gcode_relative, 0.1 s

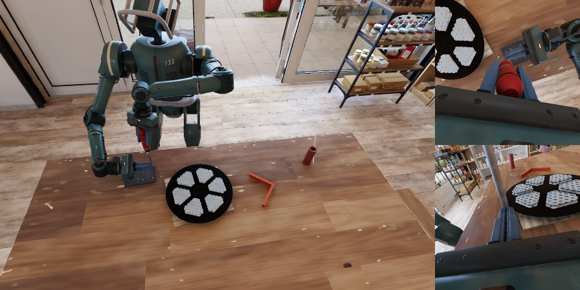R 471 -12 101, -23 96 -14, 97 23 0, 2. L 473 -3 276, 24 -9 -97, -36 -93 0, 30. Base. Camera 1100 282 983, -66 1 -75, -2 100 4

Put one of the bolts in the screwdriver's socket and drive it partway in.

T1 G91 G1 X0.0 Y0.0 Z0.0 A0.0 B0.0 C0.0 S0.3
T2 G91 G1 X-0.1 Y-0.4 Z1.6 A0.0 B0.0 C0.0 S0.0
